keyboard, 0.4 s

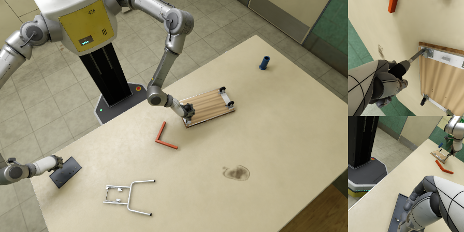R -667 1081 299, -8 100 5, 79 3 62, 0, tips 18 39 122, 19 62 123, 7 47 80, -11 43 71. L 54 993 599, 78 32 54, -34 -51 79, 0, tips 25 -82 121, 25 -83 100, 6 -53 87, -12 -40 78. Base. Camera 1894, -4 88 47, 100 5 0

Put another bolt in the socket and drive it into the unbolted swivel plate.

L> f4 w1 i1 l1
